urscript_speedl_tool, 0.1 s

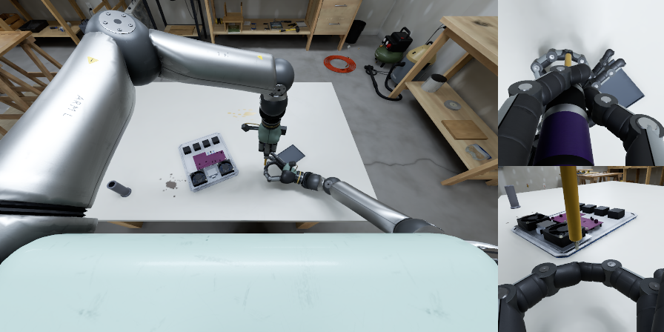R 71 678 379, -94 4 34, 35 0 94, 0, tips 0 -8 128, 23 86 142, 0 3 130, -23 79 144. L 74 537 389, 3 100 6, 18 -6 98, 24, tips 0 9 144, 23 -1 147, 0 -33 146, -23 10 140. Base. Head 0 60. Camera 749, 0 87 50, 100 0 0

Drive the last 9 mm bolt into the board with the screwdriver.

speedl(in_tool([-0.004, -0.001, 0.000, 0.00, 0.00, 0.00]), a=5) # right
rq_move(255) # right
set_thumb([0.000, 0.000, 0.000]) # right
set_index([0.000, 0.000, 0.000]) # right
set_middle([0.000, 0.000, 0.000]) # right
set_ring([0.000, -0.004, 0.012]) # right
speedl(in_tool([0.009, 0.003, -0.027, -0.02, 0.03, -0.59]), a=5) # left
rq_move(236) # left
set_thumb([0.000, 0.000, 0.000]) # left
set_index([0.000, 0.000, 0.000]) # left
set_middle([0.000, 0.000, 0.000]) # left
set_ring([0.000, 0.000, 0.000]) # left
set_base([0.000, 0.000, 0.00])
set_head([0.00, 0.00])
